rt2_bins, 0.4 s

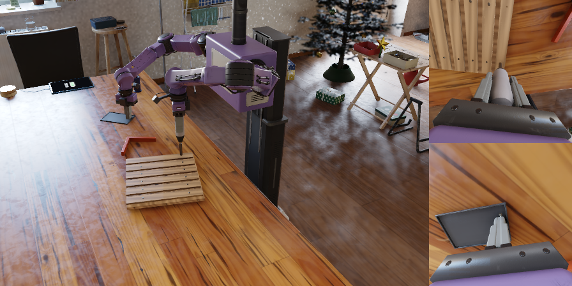R 474 -346 19, 0 -1 -100, -75 66 -1, 0. L 376 116 165, 1 0 -100, -33 -95 0, 37. Base. Camera 883 1519 987, -37 -77 -52, -90 43 0

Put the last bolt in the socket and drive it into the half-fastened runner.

0 128 127 136 128 128 128 255 129 128 127 128 128 128 181 128 128 128
